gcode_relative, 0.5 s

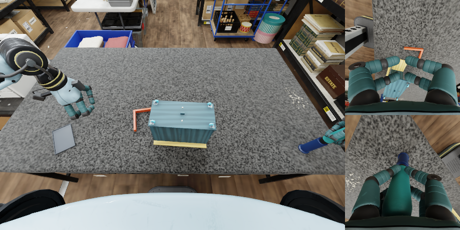R 343 -661 916, 5 -2 -100, -71 70 -5, 6, tips 23 -11 128, 19 11 129, -19 5 127, -19 -8 128. L 404 298 1034, 4 -16 -99, 97 25 0, 8, tips 19 12 109, 19 -12 109, -19 -12 109, -19 12 109. Base. Head 0 58. Camera 121 -1 1446, 53 0 -85, 0 -100 0

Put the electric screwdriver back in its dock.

T1 G91 G1 X-0.1 Y1.1 Z0.2 A0.0 B0.0 C0.0 S47.8
T1 M100 (thumb) -0.3 -28.4 4.8
T1 M100 (index) 0.0 30.0 8.7
T1 M100 (middle) 0.0 29.4 7.5
T1 M100 (ring) 0.0 -38.7 7.7
T2 G91 G1 X0.4 Y0.1 Z-0.2
